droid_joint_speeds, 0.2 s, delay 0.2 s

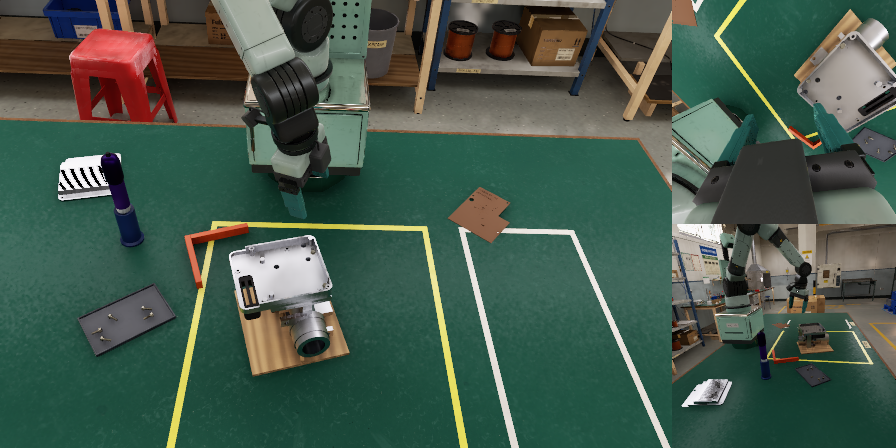R joints 44 38 57 120 -26 50 -37, 360 9 237, -19 16 -97, 89 -40 -24, 81. Camera 1090 14 869, -72 4 -70, 1 100 5

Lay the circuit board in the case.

[-0.45, 0.27, 0.13, -0.01, -0.15, -0.11, -0.27, 0.07]
